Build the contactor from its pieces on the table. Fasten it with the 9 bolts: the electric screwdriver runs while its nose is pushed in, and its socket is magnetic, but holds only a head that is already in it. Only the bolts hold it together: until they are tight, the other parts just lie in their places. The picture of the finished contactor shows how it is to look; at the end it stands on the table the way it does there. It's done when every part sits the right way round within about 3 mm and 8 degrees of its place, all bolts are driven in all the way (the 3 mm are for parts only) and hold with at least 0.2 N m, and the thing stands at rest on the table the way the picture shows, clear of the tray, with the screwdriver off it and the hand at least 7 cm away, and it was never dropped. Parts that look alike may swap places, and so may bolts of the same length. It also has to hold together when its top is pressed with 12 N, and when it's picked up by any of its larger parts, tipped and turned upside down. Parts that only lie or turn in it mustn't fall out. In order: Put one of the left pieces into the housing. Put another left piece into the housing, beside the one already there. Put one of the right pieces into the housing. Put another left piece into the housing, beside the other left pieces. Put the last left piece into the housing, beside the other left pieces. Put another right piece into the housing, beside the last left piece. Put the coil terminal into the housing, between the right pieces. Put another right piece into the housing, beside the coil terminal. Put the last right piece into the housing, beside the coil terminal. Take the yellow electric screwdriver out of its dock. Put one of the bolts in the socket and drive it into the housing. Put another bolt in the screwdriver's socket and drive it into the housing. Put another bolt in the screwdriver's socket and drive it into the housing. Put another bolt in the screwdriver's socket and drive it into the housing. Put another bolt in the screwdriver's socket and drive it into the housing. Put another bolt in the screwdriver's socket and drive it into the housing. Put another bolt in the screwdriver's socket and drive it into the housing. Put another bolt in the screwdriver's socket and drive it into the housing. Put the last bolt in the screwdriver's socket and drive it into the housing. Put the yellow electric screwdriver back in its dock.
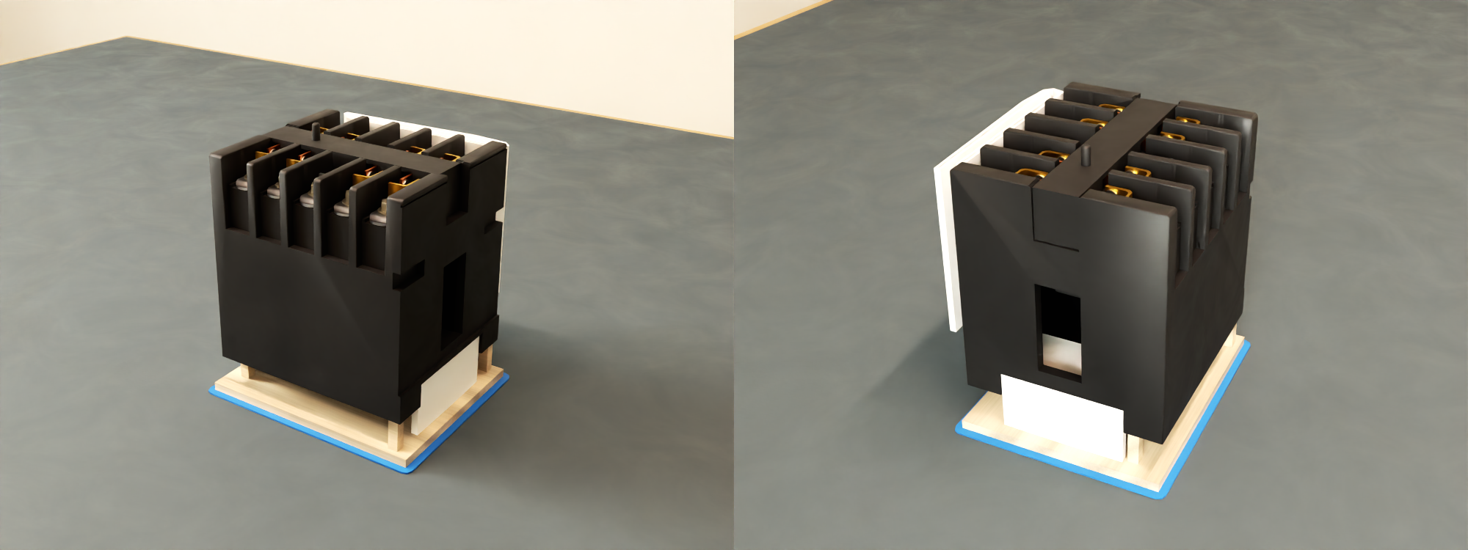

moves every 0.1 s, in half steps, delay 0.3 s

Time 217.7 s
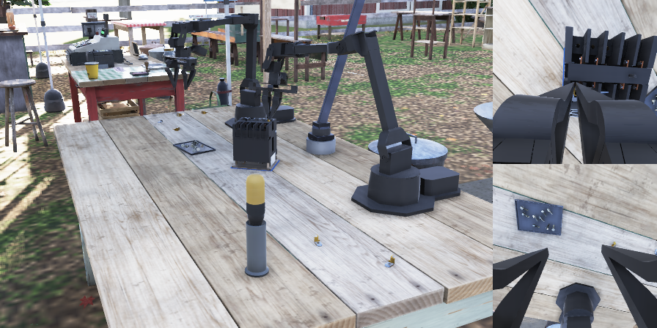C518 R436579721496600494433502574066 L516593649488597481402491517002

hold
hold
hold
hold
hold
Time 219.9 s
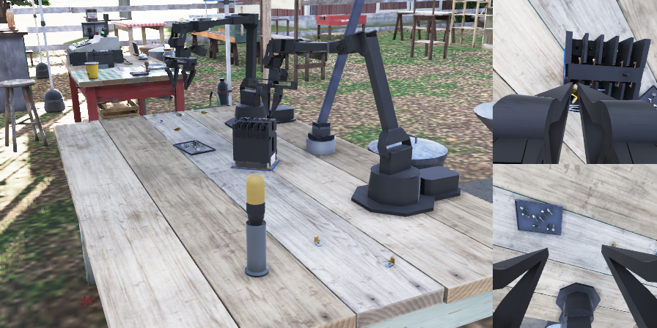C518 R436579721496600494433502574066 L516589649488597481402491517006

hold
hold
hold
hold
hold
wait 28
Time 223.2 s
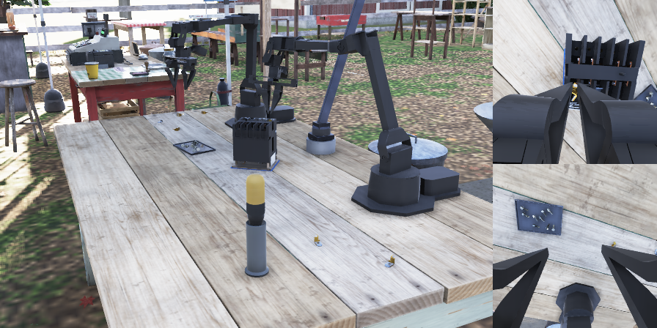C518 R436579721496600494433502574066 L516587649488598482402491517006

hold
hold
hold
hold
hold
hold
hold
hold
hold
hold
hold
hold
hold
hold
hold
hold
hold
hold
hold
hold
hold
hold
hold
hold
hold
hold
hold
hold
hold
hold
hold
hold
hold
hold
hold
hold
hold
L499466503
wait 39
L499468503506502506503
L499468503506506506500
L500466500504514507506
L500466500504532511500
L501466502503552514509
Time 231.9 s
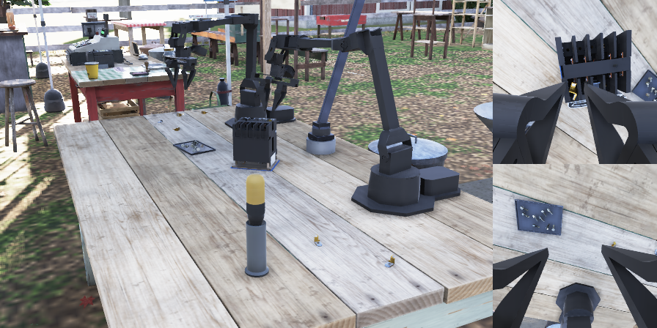C518 R436579721496600494433502574066 L515586649478597486412487546027

L511478509484610533500
L516478509482604534500
L518478511482598534500
L518478509484580529500
L515476508489562523500
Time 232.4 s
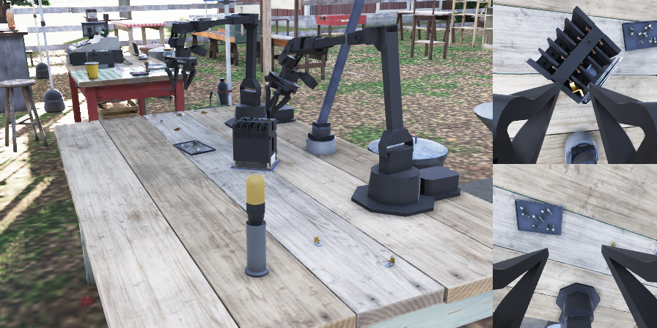C518 R436579721496600494433502574066 L516587650458591500471487595035

L510476505495538516500
hold
hold
hold
hold
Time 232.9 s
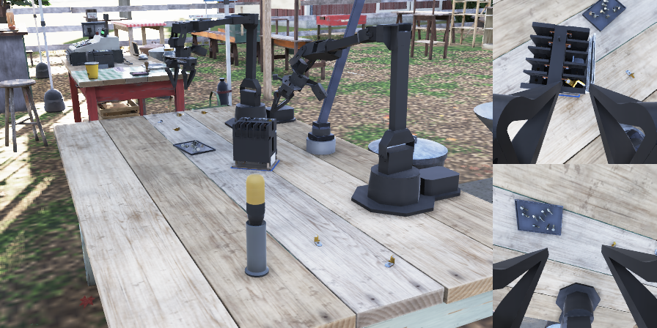C518 R436579721496600494433502574066 L519587652448585512518497598035

hold
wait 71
L501474504502510506500
L499472504494520508496
L499468504484538514500
L499466503470558518495
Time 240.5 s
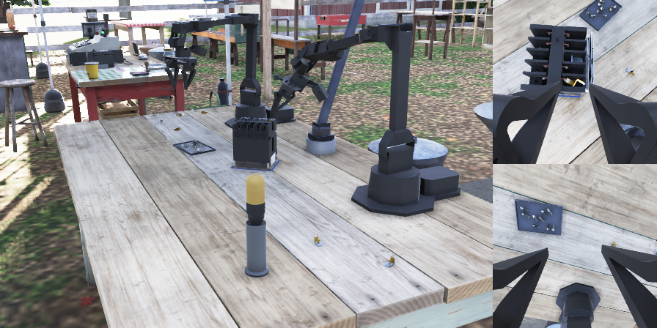C518 R436579721496600494433502574066 L519587652448585512519498598035

L496464501457578523500
L496466501449590525496
L496468501444594527500
L496470501442594528496
L498470501442594528500
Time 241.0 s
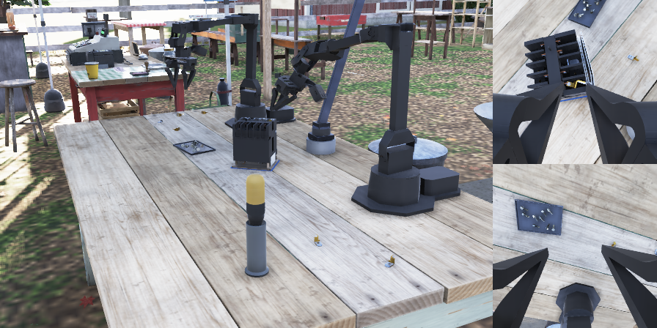C518 R436579721496600494433502574066 L519585652446583513551520584024

L499472503440596529496
L499472503440596529500
L499472503438594529497
L499472503438594529500
L499472503436592528500
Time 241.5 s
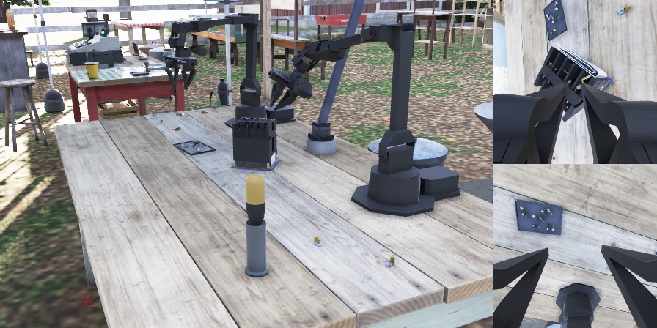C518 R436579721496600494433502574066 L518584652443581514582555519016

L499476503436592528500
L499482503433592527500
L497492505432592525500
L497498505431592526503
L496508506430588524500
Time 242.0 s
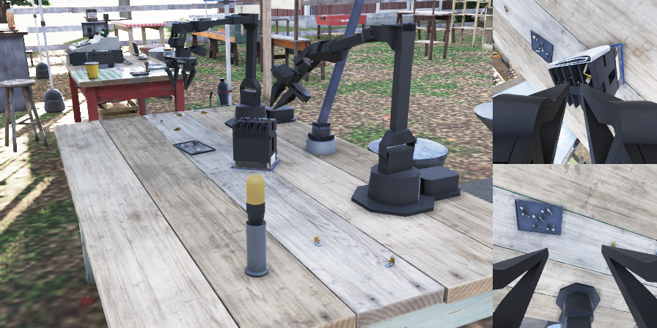C518 R436579721496600494433502574066 L517584652439578515558556441013

L496516508431584521496
L498518507440570516500
L498516507453554512500
L500510506471536508500
L499504504485520505500
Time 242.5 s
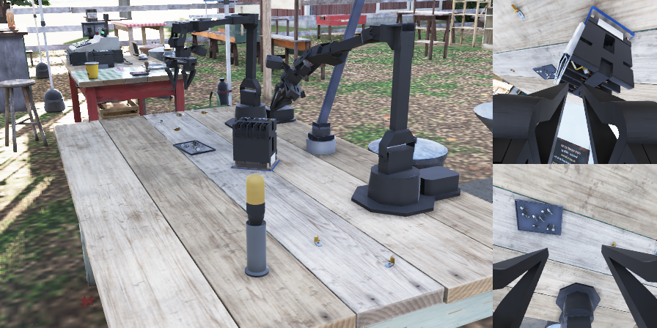C518 R436579721496600494433502574066 L516586652438577515501519402012

hold
L501494504
hold
hold
hold
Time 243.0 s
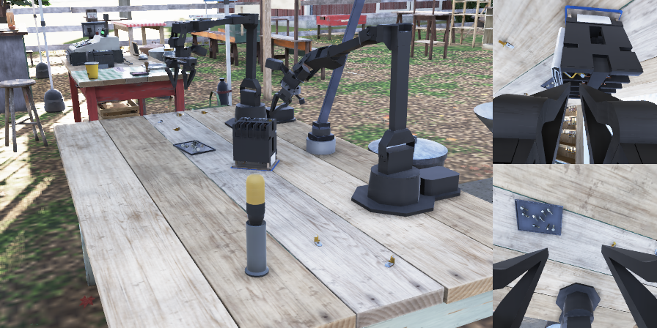C518 R436579721496600494433502574066 L516589653438577513482502402011

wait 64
L499494503503500501500
L499496503503498501500
L499502503
L497506503502498499500
L499510503500498500500
L499510503
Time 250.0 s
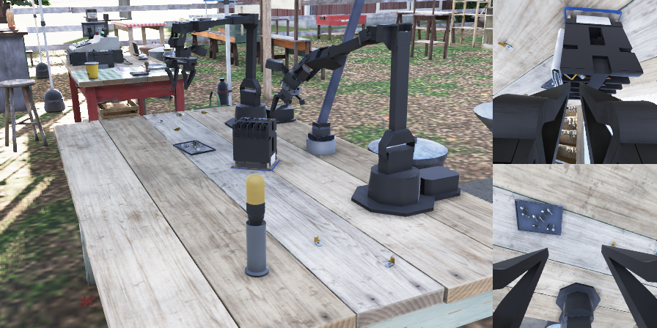C518 R436579721496600494433502574066 L516589652438577513482502402011

L498506501
L499504503
L499498503
hold
hold
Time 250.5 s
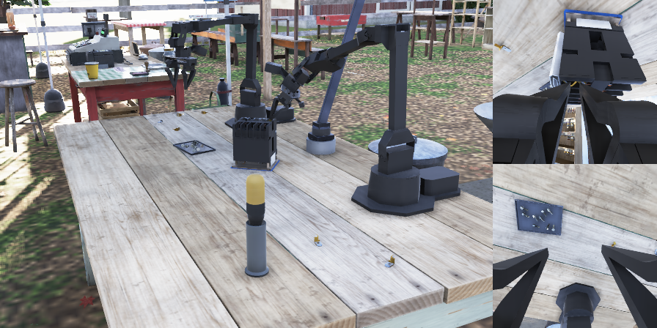C518 R436579721496600494433502574066 L516592652439578511483501401011

hold
hold
hold
hold
hold
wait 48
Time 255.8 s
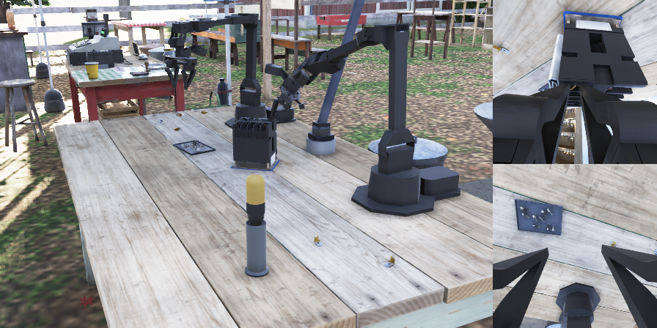C518 R436579721496600494433502574066 L516593652439578511483501401011

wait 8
L499490503503500501497
hold
L499490503503500501497
hold
hold
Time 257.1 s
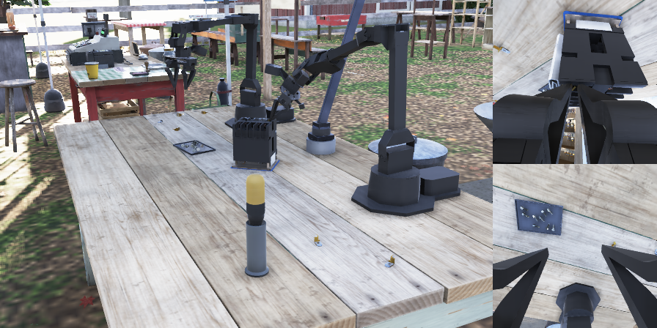C518 R436579721496600494433502574066 L516593652439578511483501401006

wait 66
L494494500
L494482502505500503500
L495466504506500504500
L493460504
L493458504506500504500
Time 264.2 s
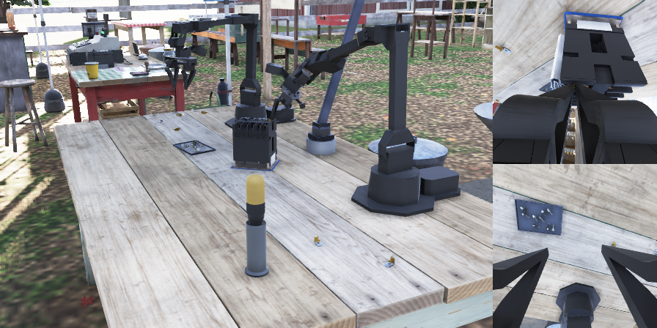C518 R436579721496600494433502574066 L516593653439578512483501401002

L492454507
L497482503503500503500
hold
hold
hold
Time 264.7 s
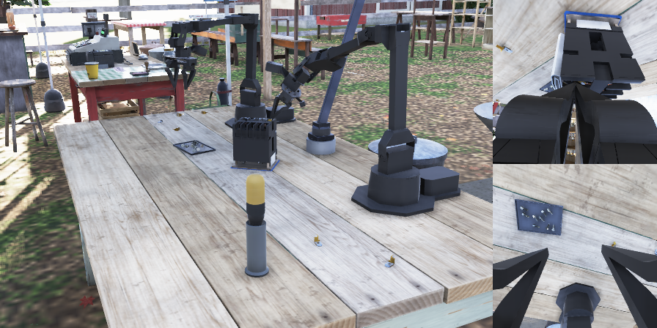C518 R436579721496600494433502574066 L516591653439578511483501401000

L499488503
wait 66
L499482503
L497472503505500503500
L497462503
L497458503
hold
hold
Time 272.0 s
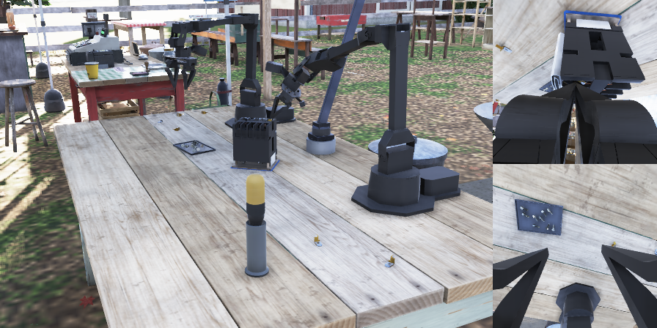C518 R436579721496600494433502574066 L516591653439578511483500401000

hold
hold
hold
hold
hold
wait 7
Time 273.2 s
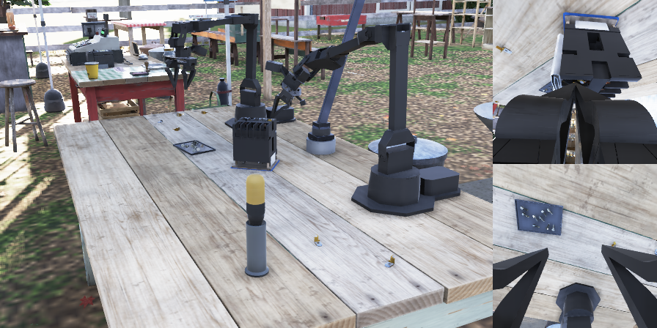C518 R436579721496600494433502574066 L517591652440579510483500401000

hold
hold
L494464506508500506526
hold
hold
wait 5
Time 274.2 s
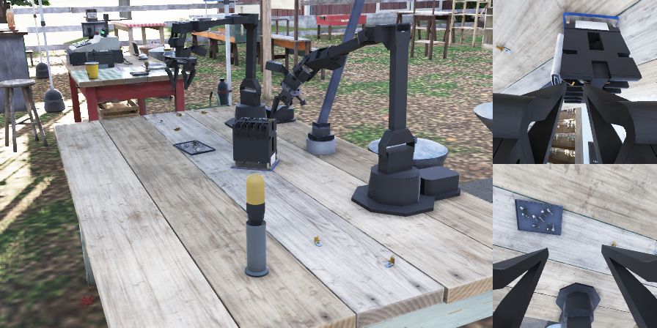C518 R436579721496600494433502574066 L517590652439579510483500401026

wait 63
L496470506506500504503
L496474506503502503500
L498476507497504503491
L495474510484508503500
L491470511472512505484
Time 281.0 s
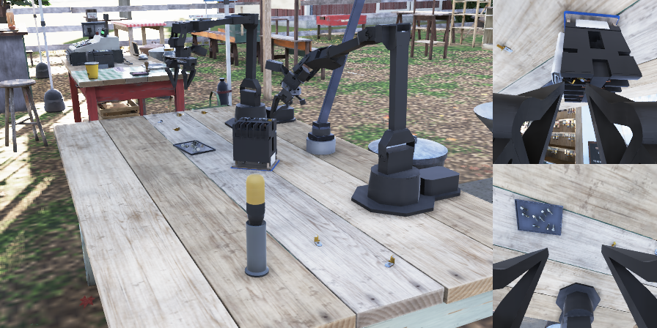C518 R436579721496600494433502574066 L516590652439579510483500401026

L490474514462516506500
L488476515462518506500
L490480514470514506500
L492482513483508506500
L493482511493504504500
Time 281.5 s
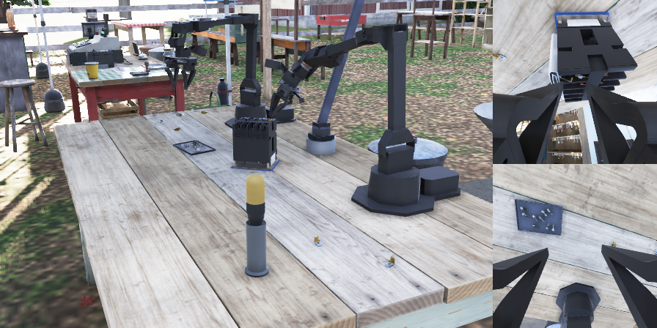C518 R436579721496600494433502574066 L516589652439579501477483404024

L495482510
hold
hold
hold
hold
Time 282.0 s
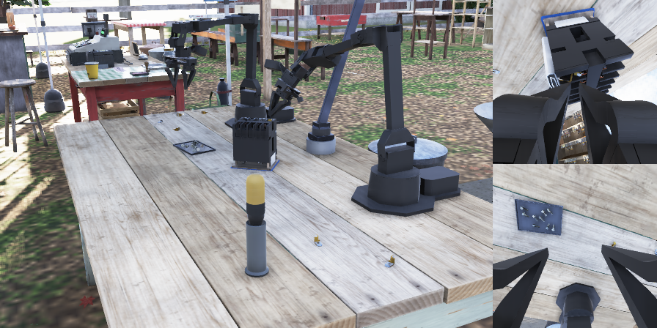C518 R436579721496600494433502574066 L515589653439579494473471408010

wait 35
L497488505503500503500
L498494501
L497500499
L499504498
L499506498
L498504501
L498504501503498501500
L498502501
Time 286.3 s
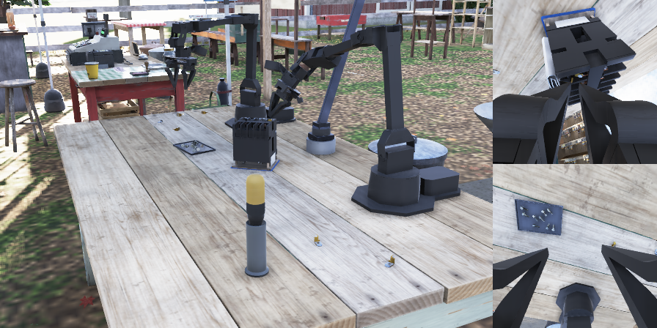C518 R436579721496600494433502574066 L515590653439579494473472408010

L498500501
hold
hold
hold
hold
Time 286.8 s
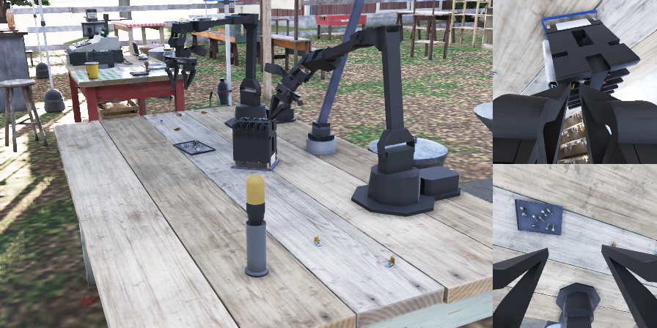C518 R436579721496600494433502574066 L515592653439579494474472408010

hold
hold
L496492501
hold
hold
hold
hold
hold
hold
hold
hold
L496490501503500503500
hold
hold
hold
hold
hold
hold
hold
hold
hold
L498490501
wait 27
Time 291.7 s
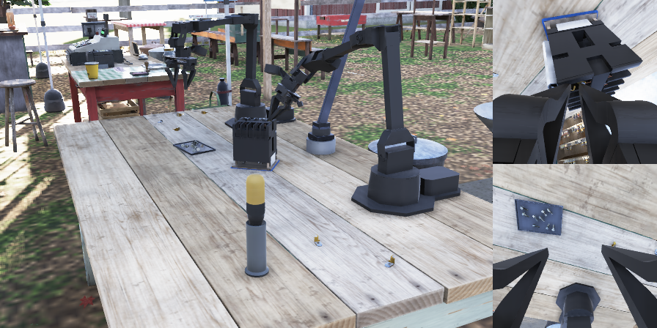C518 R436579721496600494433502574066 L515593653439579494473472408010

hold
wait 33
L496488501503500503497
hold
hold
L496488499503500501497
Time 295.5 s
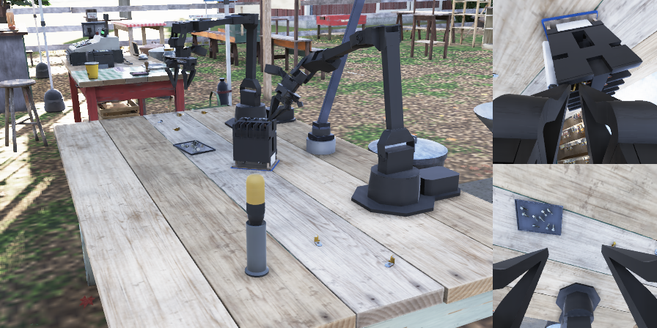C518 R436579721496600494433502574066 L515593653439579494473472408010

hold
hold
hold
hold
hold
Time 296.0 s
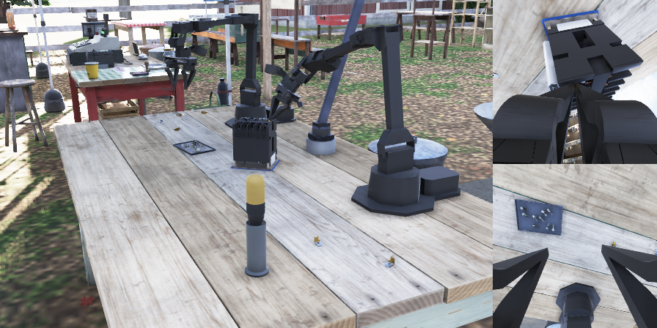C518 R436579721496600494433502574066 L515593653439579494473472408001

hold
hold
hold
hold
hold
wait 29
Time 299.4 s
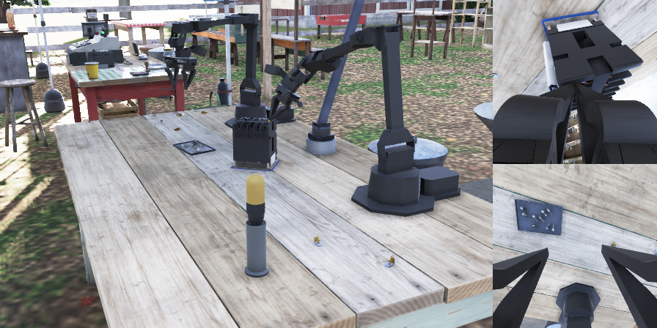C518 R436579721496600494433502574066 L515593653439579494473472408001

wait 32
L496482501503500503500
L497472503506500504500
L497464503
L497460505508500504500
L497456505
L496454508
L494450508
L494448506
L496444506
L495438504
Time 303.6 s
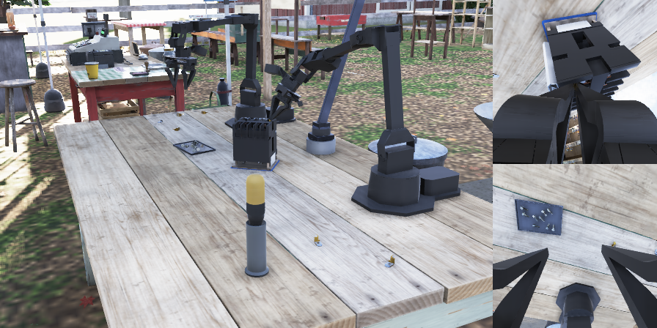C518 R436579721496600494433502574066 L515592653439579494473472408001

L495438504
L495440504
L495446504
hold
hold
